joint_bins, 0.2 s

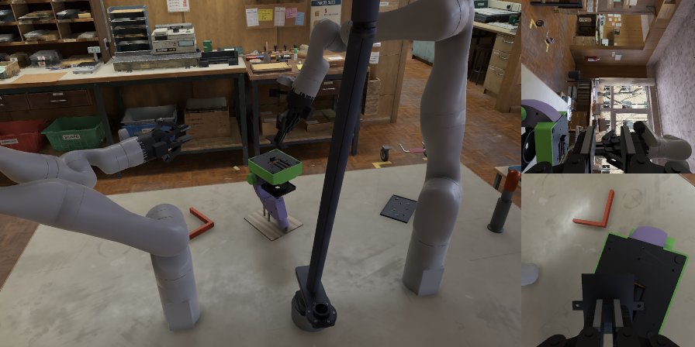R joints 51 10 24 95 -30 65 29, 382 3 345, 0 44 -90, 73 -62 -30, 7. L joints -102 56 -78 137 -62 42 52, 399 293 368, 58 -82 1, 1 1 100, 23. Camera -644 199 813, 86 -11 -50, -14 -99 -3

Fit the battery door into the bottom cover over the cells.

155 138 146 114 147 141 91 0 128 128 128 128 128 128 128 69
